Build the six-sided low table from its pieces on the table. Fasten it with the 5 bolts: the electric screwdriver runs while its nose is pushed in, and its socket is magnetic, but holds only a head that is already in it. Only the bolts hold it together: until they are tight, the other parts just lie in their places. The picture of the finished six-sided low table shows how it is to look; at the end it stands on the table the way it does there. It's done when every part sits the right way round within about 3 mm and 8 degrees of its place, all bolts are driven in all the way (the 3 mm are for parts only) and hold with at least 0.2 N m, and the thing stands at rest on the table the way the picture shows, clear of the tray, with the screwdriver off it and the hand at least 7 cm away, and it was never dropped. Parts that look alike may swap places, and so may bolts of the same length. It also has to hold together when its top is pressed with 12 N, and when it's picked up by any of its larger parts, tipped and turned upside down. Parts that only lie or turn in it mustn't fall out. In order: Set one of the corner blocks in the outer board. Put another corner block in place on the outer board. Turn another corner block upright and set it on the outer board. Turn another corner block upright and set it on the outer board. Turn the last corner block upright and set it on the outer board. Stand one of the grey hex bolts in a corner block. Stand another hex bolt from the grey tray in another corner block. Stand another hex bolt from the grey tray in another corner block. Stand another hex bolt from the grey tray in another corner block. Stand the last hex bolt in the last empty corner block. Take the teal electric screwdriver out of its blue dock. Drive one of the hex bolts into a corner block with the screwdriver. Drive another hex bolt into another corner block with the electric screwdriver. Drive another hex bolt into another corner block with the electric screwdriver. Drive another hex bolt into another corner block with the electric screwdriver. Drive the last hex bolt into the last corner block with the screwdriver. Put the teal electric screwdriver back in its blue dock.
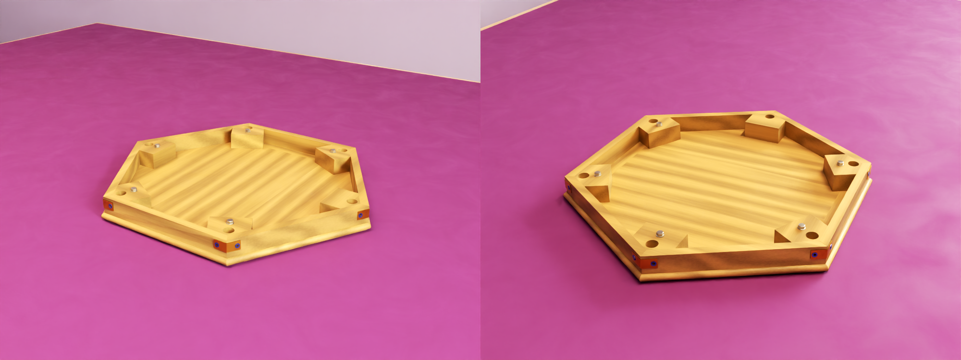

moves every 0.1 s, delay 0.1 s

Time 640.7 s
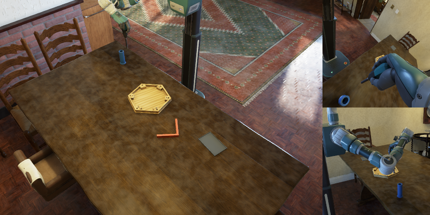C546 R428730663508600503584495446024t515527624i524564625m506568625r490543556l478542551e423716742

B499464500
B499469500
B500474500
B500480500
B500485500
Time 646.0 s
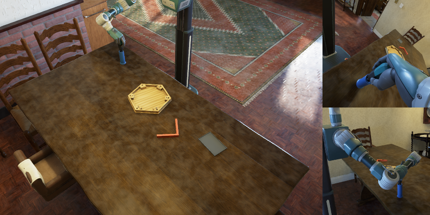C546 R416769676509600503584494446024t515527624i523564625m506568625r490543556l478542551e420729759

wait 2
R501500500
R501503500
R502504500
R502504500
R501503500
R501503500
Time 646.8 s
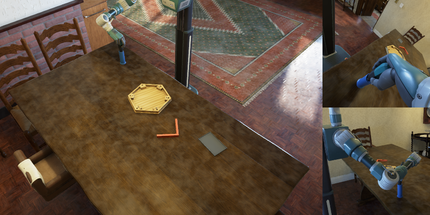C546 R416771676509600503584494446024t515527624i523564625m506568625r490543556l478542551e420729759

R501504500
R502504500
R502504500
R502498500
hold
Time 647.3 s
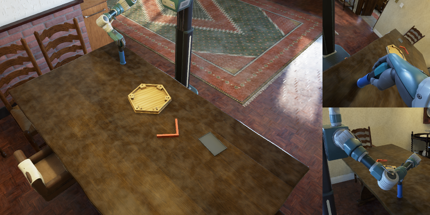C546 R416772676509600503584494446024t515527624i523564625m506568625r490543556l478542551e421730759

hold
Ri499491497
hold
hold
hold
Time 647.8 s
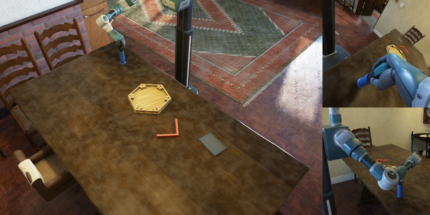C546 R416772676509600503584494446024t515526624i524563625m506568625r490543556l478542551e421730759

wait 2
R502500500t500516496i499495499m500489496
Rt500502500i500499500m500499500
Rt500499500i500501500m500501500
Rt500499500i500502500m500502500
Rt500499500i500503500m500502500
Rt500498500i500503500m500502500
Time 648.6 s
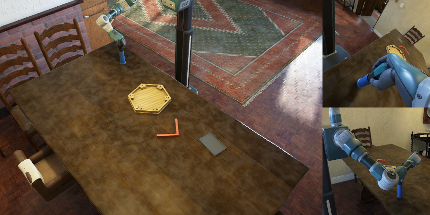C546 R416772676509600503584494446030t515524624i524565625m506570625r490543556l478542551e421730759

Rt500493499i500509500m500508500r500499502l500499501
Rt500487499i500514500m500513500r500498506l501498505
Rt500487500i500515500m500514500r500499504l500498504
Ri500511500m500507500r500498506l501498504
Rt500497501r500499505l500499504
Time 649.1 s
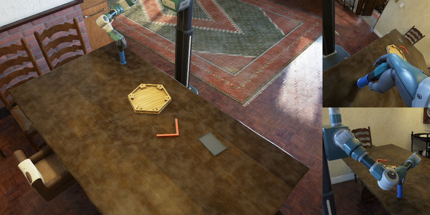C546 R416772676509600503584494446059t515510624i524582625m506585625r490542561l478540555e421730759

hold
Rl500501503
Rr500500501l501500502
R501494500t500499500
R501484500l500500501
R501472500i500501500m500501500
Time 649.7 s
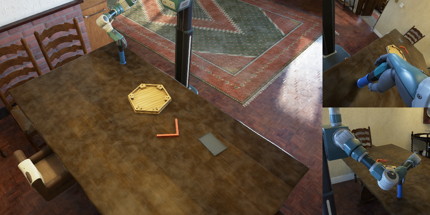C546 R416771676509600503584494446060t515509625i524584625m506584625r490541566l479539560e420729759

R501463500
R501458500t500499500i500501500m500502500
R502459500i500501500
R502463500
R501470501
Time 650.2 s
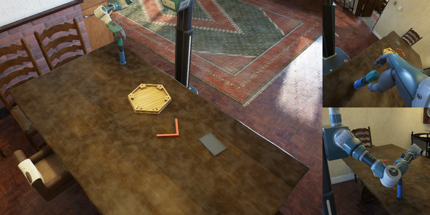C546 R416751676509600503584494446063t515508625i524585625m506586625r490541566l479539560e416723758

R501480501
R501490500
hold
hold
R502500500
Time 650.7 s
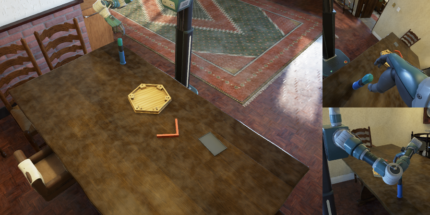C546 R416744676509600503584494446063t515508625i524586625m506586625r490541566l479539560e415721757

hold
hold
hold
hold
hold
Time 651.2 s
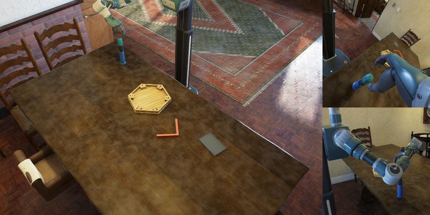C546 R416744676509600503584494446063t515508625i524586625m506586625r490541566l479539560e415721757

hold
hold
hold
hold
hold
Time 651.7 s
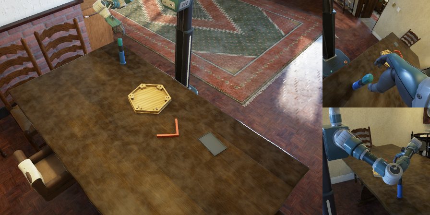C546 R416744676509600503584494446063t515508625i524586625m506586625r490541566l479539560e415721757

done
